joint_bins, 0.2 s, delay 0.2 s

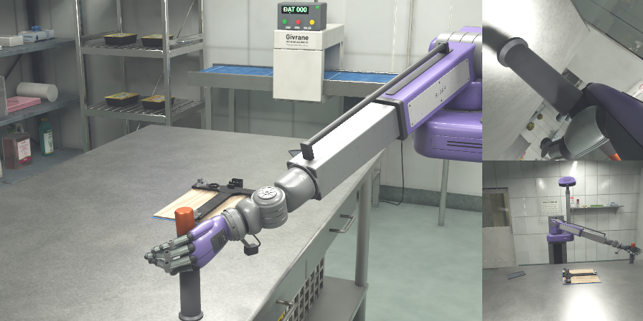R joints -65 72 259 -98 -16 8, 518 776 122, 97 18 -17, -22 95 -22, 35, tips 23 18 123, 21 61 117, 5 75 121, -12 84 121, -28 90 104. Torso joints 684. Base. Camera -70 1789 652, 37 -89 -28, -92 -38 -1

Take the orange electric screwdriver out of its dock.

128 128 128 128 128 128 0 128 125 131 128 128 129 128 128 127 128 127 125 130 127 122 128 128 128 128
